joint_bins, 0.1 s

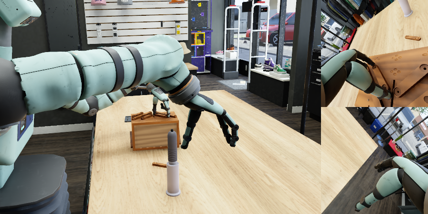R joints 102 93 -80 109 -118 73 -156, 544 -329 296, 0 0 -100, 100 0 0, 81, tips 13 -10 103, 18 89 104, 3 89 105. L joints 44 44 12 78 106 -118 -6, 571 379 147, 0 -3 -100, -65 76 -2, 46, tips 12 3 105, 13 -76 105, 5 -37 58. Torso joints 203. Base. Camera 348 -906 543, 16 95 -27, 98 -18 -3

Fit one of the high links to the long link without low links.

128 128 128 128 128 128 128 255 128 128 128 128 128 128 128 128 128 128 128 128 128 128 128 128 146 128 130 128 128 126 128 128 128 128 128 128 128 128
